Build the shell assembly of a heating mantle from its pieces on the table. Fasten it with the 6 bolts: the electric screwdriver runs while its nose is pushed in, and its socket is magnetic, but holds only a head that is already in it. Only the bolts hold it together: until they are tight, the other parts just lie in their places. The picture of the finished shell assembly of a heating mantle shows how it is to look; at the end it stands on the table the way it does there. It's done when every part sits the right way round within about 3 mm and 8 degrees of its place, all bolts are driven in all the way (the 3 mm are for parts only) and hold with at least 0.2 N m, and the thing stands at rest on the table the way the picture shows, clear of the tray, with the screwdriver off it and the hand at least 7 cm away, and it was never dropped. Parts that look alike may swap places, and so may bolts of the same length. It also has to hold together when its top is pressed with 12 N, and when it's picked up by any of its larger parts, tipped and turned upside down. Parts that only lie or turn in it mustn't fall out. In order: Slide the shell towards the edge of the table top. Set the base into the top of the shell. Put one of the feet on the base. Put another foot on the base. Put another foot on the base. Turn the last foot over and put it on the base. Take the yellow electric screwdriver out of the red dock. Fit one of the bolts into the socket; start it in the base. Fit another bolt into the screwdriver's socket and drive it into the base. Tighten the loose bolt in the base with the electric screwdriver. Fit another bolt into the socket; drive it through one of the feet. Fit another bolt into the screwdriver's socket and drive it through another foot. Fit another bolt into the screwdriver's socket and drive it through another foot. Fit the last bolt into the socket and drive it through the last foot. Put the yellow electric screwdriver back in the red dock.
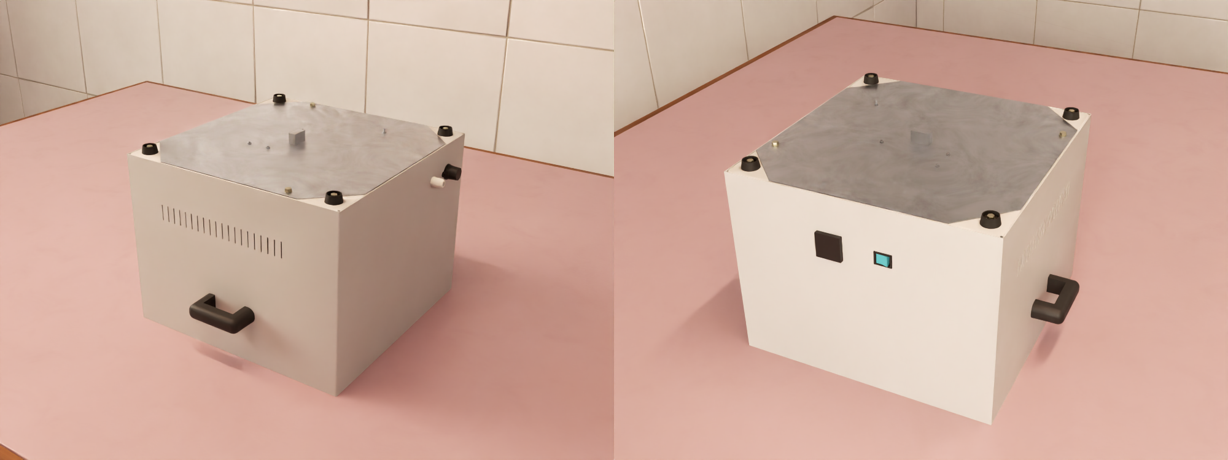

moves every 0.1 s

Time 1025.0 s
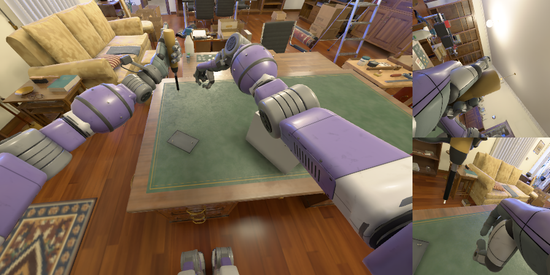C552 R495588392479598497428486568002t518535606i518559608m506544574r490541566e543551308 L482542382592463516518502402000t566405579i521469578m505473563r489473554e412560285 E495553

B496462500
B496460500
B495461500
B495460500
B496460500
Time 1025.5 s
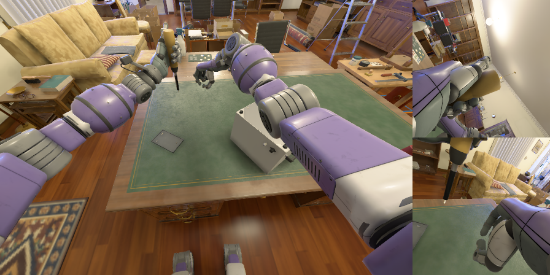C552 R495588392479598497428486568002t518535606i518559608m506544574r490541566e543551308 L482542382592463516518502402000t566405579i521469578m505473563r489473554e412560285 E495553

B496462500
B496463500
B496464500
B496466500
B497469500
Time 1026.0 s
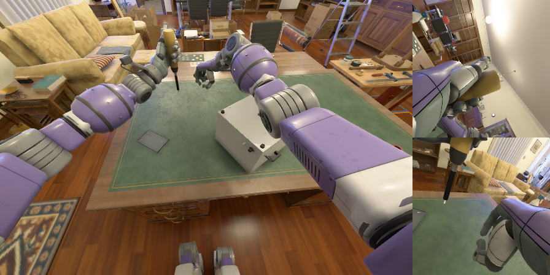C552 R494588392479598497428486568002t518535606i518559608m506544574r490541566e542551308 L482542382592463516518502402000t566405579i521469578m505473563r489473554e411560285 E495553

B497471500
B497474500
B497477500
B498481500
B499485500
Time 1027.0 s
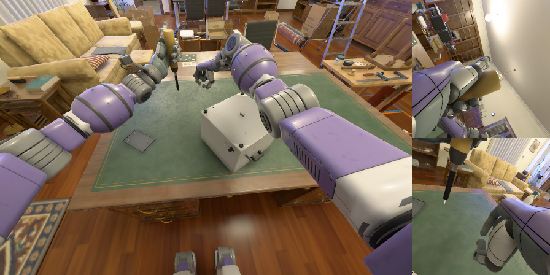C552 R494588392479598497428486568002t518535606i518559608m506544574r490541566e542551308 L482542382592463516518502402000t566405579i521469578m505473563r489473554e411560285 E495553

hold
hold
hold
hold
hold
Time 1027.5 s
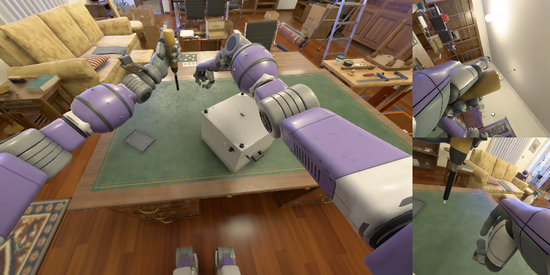C552 R495588392479598497428486568002t518535606i518559608m506544574r490541566e542551308 L482542382592463516518502402000t566405579i521469578m505473563r489473554e411560285 E495553

hold
hold
hold
hold
hold
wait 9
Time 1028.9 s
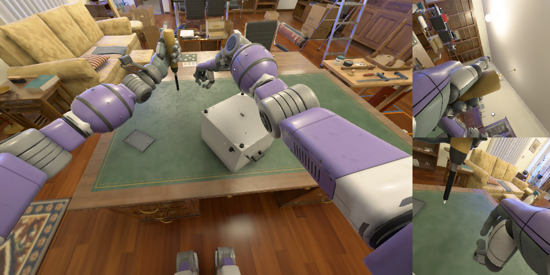C552 R495588392479598497428486568002t518535606i518559608m506544574r490541566e542551308 L482542382592463516518502402000t566405579i521469578m505473563r489473554e411560285 E495553

hold
hold
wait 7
B500498500
B501494500
B502490500
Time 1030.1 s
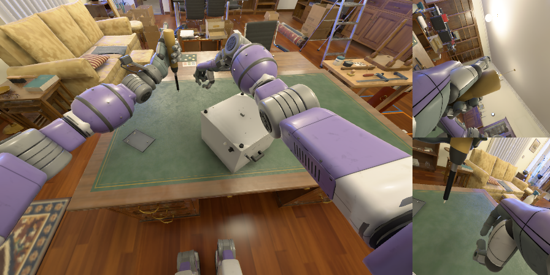C552 R495588392479598497428486568002t518535606i518559608m506544574r490541566e543551308 L482542382591463516518502402000t566405579i521469578m505473563r489473554e412560285 E495553

B502486500
B502482500
B503478500
B504475500
B504471500
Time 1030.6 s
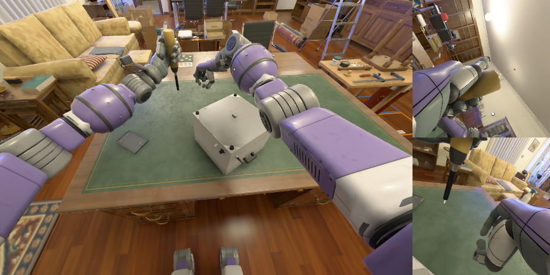C552 R495588392479598497428486568002t518535606i518559608m506544574r490541566e543551308 L482542382592463516518502402000t566405579i521469578m505473563r489473554e412560286 E495553

B504468500
B505466500
B505464500
B505463500
B505461500
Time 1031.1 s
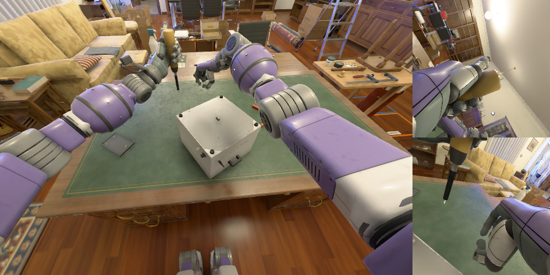C552 R495588392479598497428486568002t518535606i518559608m506544574r490541566e543551308 L482542382592463516518502402000t566405579i521469578m505473563r489473554e412560285 E495553

B506461500
B506461500
B505461500
B505463500
B505463500
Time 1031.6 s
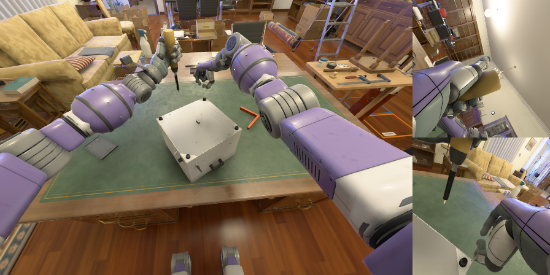C552 R495588392479598497428486568002t518535606i518559608m506544574r490541566e542551308 L482542382592463516518502402000t566405579i521469578m505473563r489473554e411560285 E495553

B505464500
B505466500
B504470500
B504472500
B503475500
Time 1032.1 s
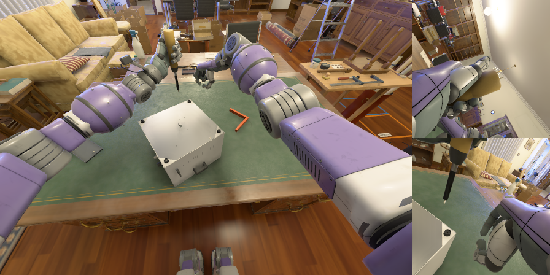C552 R494588392479598497428486568002t518535606i518559608m506544574r490541566e542551308 L482542382592463516518502402000t566405579i521469578m505473563r489473554e411560285 E495553

B503479500
B503483500
B502486500
B501490500
hold
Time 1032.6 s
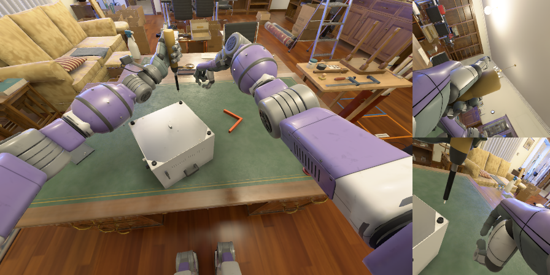C552 R494588392479598497428486568002t518535606i518559608m506544574r490541566e542551308 L482542382592463516518502402000t566405579i521469578m505473563r489473554e411560285 E495553

hold
hold
hold
hold
hold
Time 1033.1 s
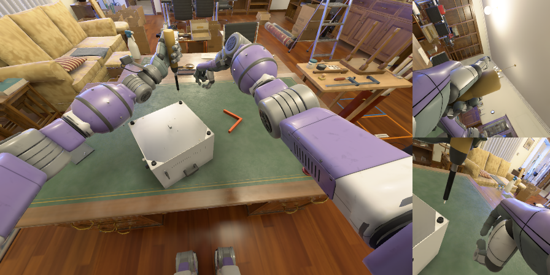C552 R494588392479598497428486568002t518535606i518559608m506544574r490541566e542551308 L482542382592463516518502402000t566405579i521469578m505473563r489473554e411560285 E495553

hold
hold
hold
hold
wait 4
E501499
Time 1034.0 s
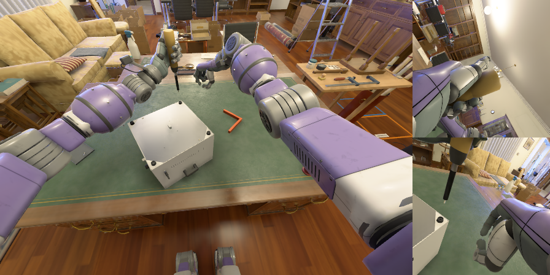C552 R495588392479598497428486568002t518535606i518559608m506544574r490541566e542551308 L482542382592463516518502402000t566405579i521469578m505473563r489473554e411560285 E495553

E511487
E530465
E547446
E549445
E534462
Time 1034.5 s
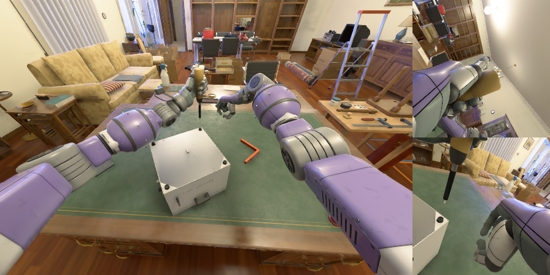C541 R522592387479598501441486579002t518535606i518559608m506544574r490541566e555555297 L509546380593463500501502400000t566405579i521469578m505473563r489473554e422564297 E505541

hold
hold
hold
hold
hold
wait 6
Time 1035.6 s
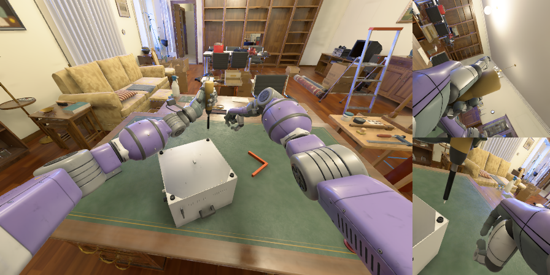C538 R528593386479598502444486582002t518535606i518559608m506544574r490541566e557556294 L514547379593463497497502400000t566405579i521469578m505473563r489473554e424565300 E507539

hold
hold
hold
hold
hold
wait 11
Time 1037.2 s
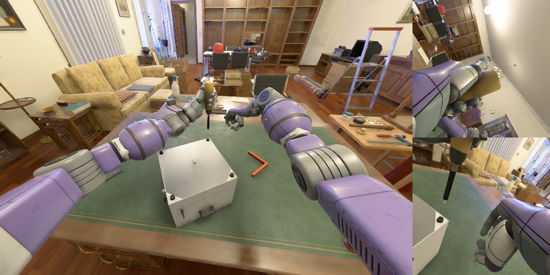C538 R528593386479598502444486582002t518535606i518559608m506544574r490541566e557556294 L514547379593463497497502400000t566405579i521469578m505473563r489473554e424565300 E507539

hold
hold
hold
hold
hold
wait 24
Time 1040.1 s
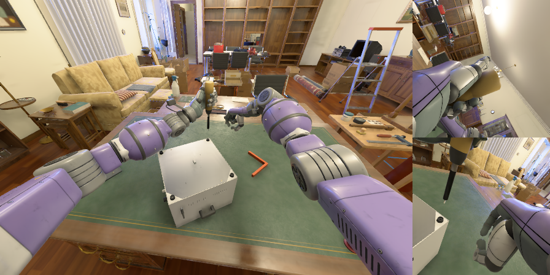C538 R528593386479598502444486582002t518535606i518559608m506544574r490541566e557556294 L514547379593463497497502400000t566405579i521469578m505473563r489473554e424565300 E507539

hold
hold
hold
hold
hold
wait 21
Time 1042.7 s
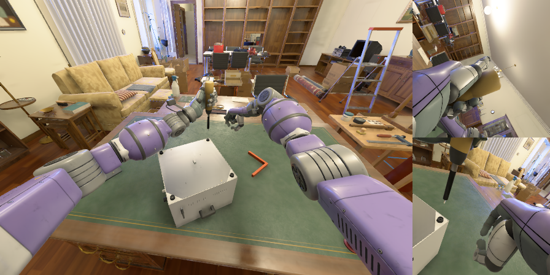C538 R528593386479598502444486582002t518535606i518559608m506544574r490541566e557556294 L514547379593463497497502400000t566405579i521469578m505473563r489473554e424565300 E507539

hold
hold
hold
hold
hold
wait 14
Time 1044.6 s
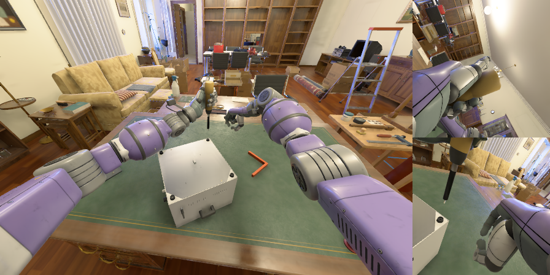C538 R528593386479598502444486582002t518535606i518559608m506544574r490541566e557556294 L514547379593463497497502400000t566405579i521469578m505473563r489473554e424565300 E507539

hold
hold
hold
hold
hold
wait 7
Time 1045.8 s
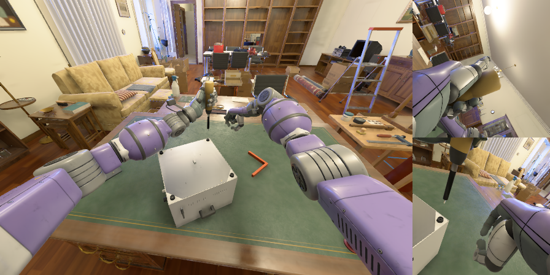C538 R528593386479598502444486582002t518535606i518559608m506544574r490541566e557556294 L514547379593463497497502400000t566405579i521469578m505473563r489473554e424565300 E507539

hold
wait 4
L500503500
L500508500
L500513500
L499516500
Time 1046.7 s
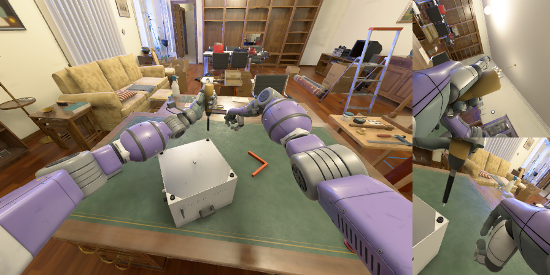C538 R528593386479598502444486582002t518535606i518559608m506544574r490541566e557556294 L514550380593463496497502400000t566405579i521469578m505473563r489473554e425566299 E507539

L499516501
L500515501
L500513500
L500512499
L500508500
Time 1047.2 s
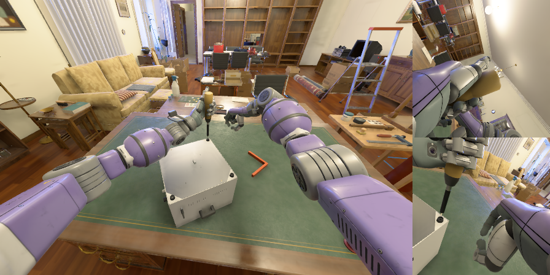C538 R528593386479598502444486582002t518535606i518559608m506544574r490541566e557556294 L514557380593463497497502400000t566405579i521469578m505473563r489473554e427569299 E507539

L501505500
hold
hold
L500499500
hold
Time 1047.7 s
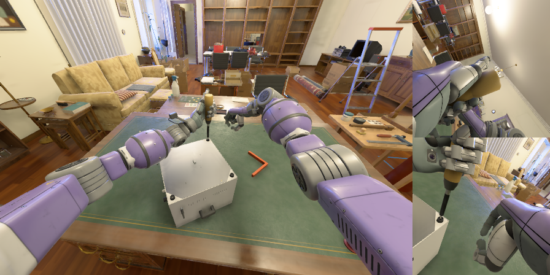C538 R528593386479598502444486582002t518535606i518559608m506544574r490541566e557556294 L514559380593463497497502400000t566405579i521469578m505473563r489473554e428569299 E507539

hold
hold
hold
hold
hold
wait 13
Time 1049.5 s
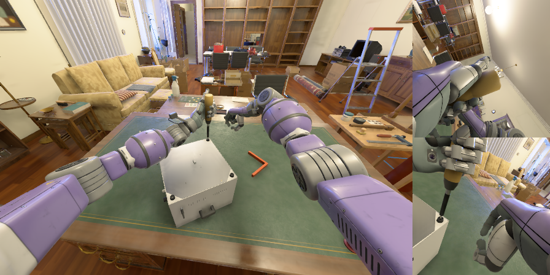C538 R528593386479598502444486582002t518535606i518559608m506544574r490541566e557556294 L514559380593463497497502400000t566405579i521469578m505473563r489473554e428569299 E507539

hold
hold
hold
hold
hold
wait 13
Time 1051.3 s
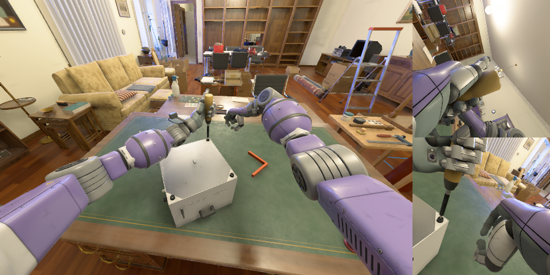C538 R528593386479598502444486582002t518535606i518559608m506544574r490541566e557556294 L514559380593463497497502400000t566405579i521469578m505473563r489473554e428569299 E507539

hold
hold
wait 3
L500500500
L500501500
hold
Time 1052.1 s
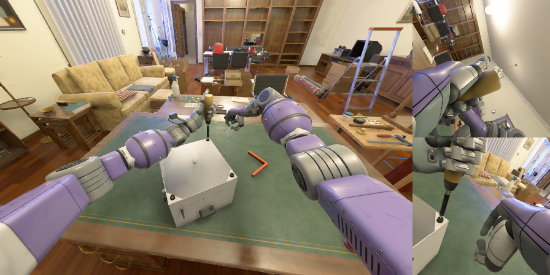C538 R528593386479598502444486582002t518535606i518559608m506544574r490541566e557556294 L514559380593463496497502400000t566405579i521469578m505473563r489473554e428569299 E507539

L501502500
L501502500
L500503500
hold
L499501500
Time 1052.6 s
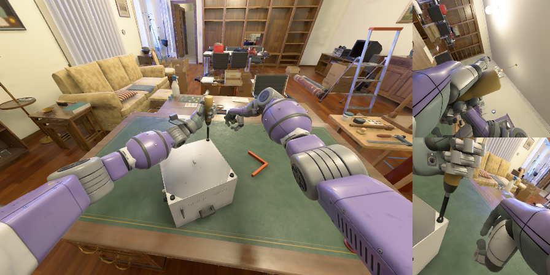C538 R528593386479598502444486582002t518535606i518559608m506544574r490541566e557556294 L514561380593463496497502400000t566405579i521469578m505473563r489473554e428569298 E507539

hold
L500500499
hold
L501500499
L501500500
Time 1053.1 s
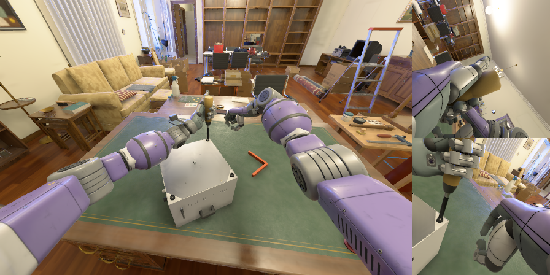C538 R528593386479598502444486582002t518535606i518559608m506544574r490541566e557556294 L514561380593463497497502400000t566405579i521469578m505473563r489473554e428570298 E507539

hold
L500500501
hold
L500500500
L500500499
hold
L499500500
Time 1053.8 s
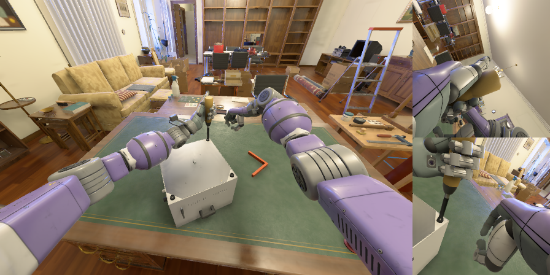C538 R528593386479598502444486582002t518535606i518559608m506544574r490541566e557556294 L514561380593463496497502400000t566405579i521469578m505473563r489473554e428570298 E507539

L499500500
hold
hold
hold
hold
hold
hold
hold
L500499499
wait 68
L500500500
L500501500
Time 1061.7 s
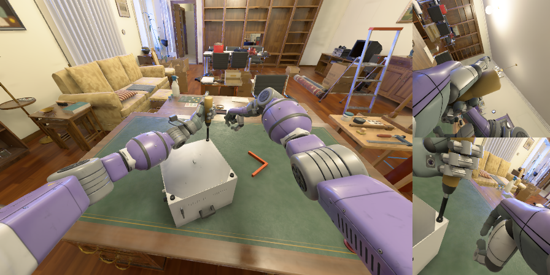C538 R528593386479598502444486582002t518535606i518559608m506544574r490541566e557556294 L514561380593463497497502400000t566405579i521469578m505473563r489473554e428570298 E507539

hold
L500501500
L501502500
hold
hold
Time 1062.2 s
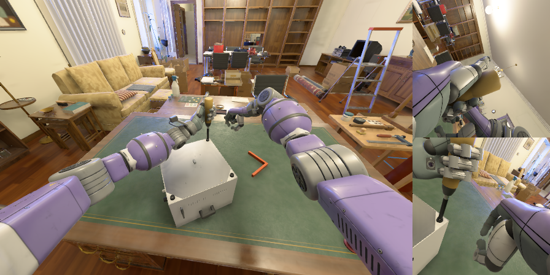C538 R528593386479598502444486582002t518535606i518559608m506544574r490541566e557556294 L514562380593463496497502400000t566405579i521469578m505473563r489473554e428570298 E507539

L500501500
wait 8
L500501500
hold
L500502500
hold
hold
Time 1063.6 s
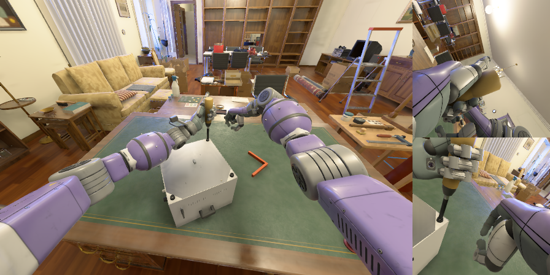C538 R528593386479598502444486582002t518535606i518559608m506544574r490541566e557556294 L514562380593464496497502400000t566405579i521469578m505473563r489473554e428570298 E507539

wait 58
L500502500
hold
hold
hold
hold
hold
hold
hold
hold
hold
hold
hold
hold
hold
hold
hold
hold
hold
hold
hold
hold
hold
hold
hold
hold
hold
hold
hold
hold
hold
hold
hold
hold
hold
hold
hold
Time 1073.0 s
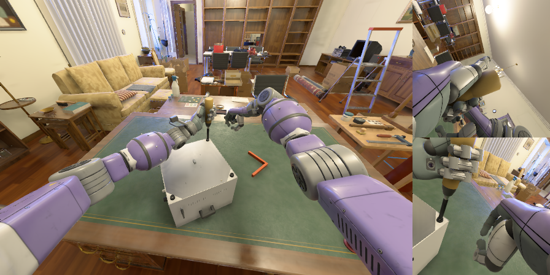C538 R528593386479598502444486581002t518535606i518559608m506544574r490541566e557556294 L514562380593464496497502400000t566405579i521469578m505473563r489473554e428570298 E507539

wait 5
L500502500
L500503500
hold
L500503500
L500503500
L500504500
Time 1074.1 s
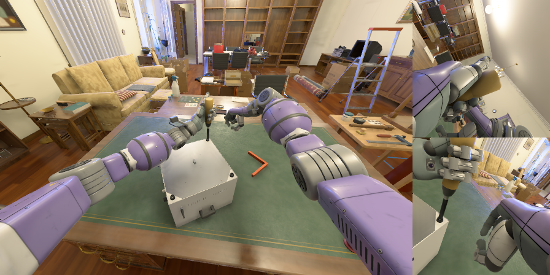C538 R528593386479598502444486581002t518535606i518559608m506544574r490541566e557556294 L514563380593464496497502400000t566405579i521469578m505473563r489473554e429570298 E507539

hold
hold
hold
L500503499
hold
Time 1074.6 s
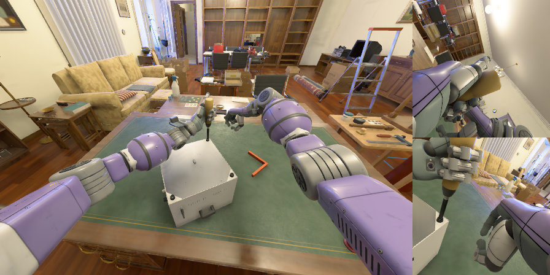C538 R528593386479598502444486582002t518535606i518559608m506544574r490541566e557556294 L514563379593464496497503400000t566405579i521469578m505473563r489473554e428570298 E507539

L501504500
hold
hold
hold
L500503501
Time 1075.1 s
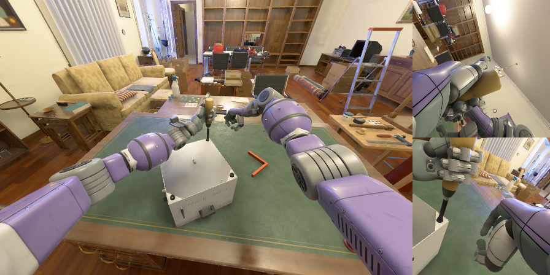C538 R528593386479598502444486581002t518535606i518559608m506544574r490541566e557556294 L515563380593465496497503400000t566405579i521469578m505473563r489473554e429570298 E507539

hold
hold
hold
L500504499
hold
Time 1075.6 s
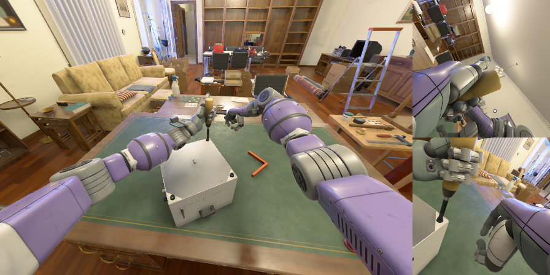C538 R528593386479598502444486581002t518535606i518559608m506544574r490541566e557556294 L515563380593464496497502400000t566405579i521469578m505473563r489473554e429570298 E507539

L500503500
hold
hold
hold
hold
